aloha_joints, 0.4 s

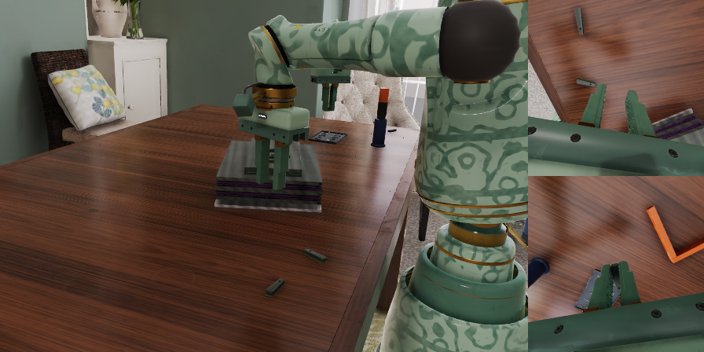R joints 84 61 -74 118 122 -117 -37, 448 -284 135, -1 0 -100, 76 65 0, 11. L joints 88 97 -81 123 121 -102 124, 357 452 138, 0 -1 -100, 92 -40 0, 28. Torso joints 249. Base. Camera 99 1163 391, 34 -89 -31, -93 -37 4
[1.527, 1.685, -1.414, 2.142, 2.107, -1.783, 2.173, 0.25, 1.471, 1.073, -1.285, 2.061, 2.135, -2.038, -0.638, 0.10, 0.249, 0.000, 0.000, 0.000]

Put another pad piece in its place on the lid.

[1.451, 1.821, -1.531, 1.986, 1.985, -1.533, 1.972, 0.25, 1.509, 0.783, -1.336, 2.050, 2.143, -2.095, -0.662, 0.00, 0.249, 0.000, 0.000, 0.000]
